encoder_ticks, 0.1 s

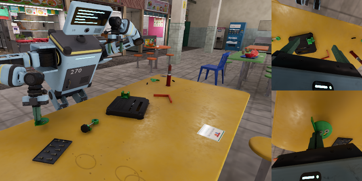R joints 117 98 -98 134 -113 78 -101, 360 -463 67, 20 -17 -97, 64 77 0, 2. L joints 146 41 -68 122 129 -110 92, 326 165 362, 0 0 -100, 0 100 0, 110. Torso joints 353. Base. Camera 1244 -763 529, -57 74 -35, 79 62 3
3374,3157,935,3569,762,2935,902,2,3706,2511,1280,3437,3513,798,3098,110,353,0,0,2048

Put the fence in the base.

3373,3151,936,3571,761,2937,906,0,3706,2512,1280,3437,3513,798,3098,110,353,0,0,2048
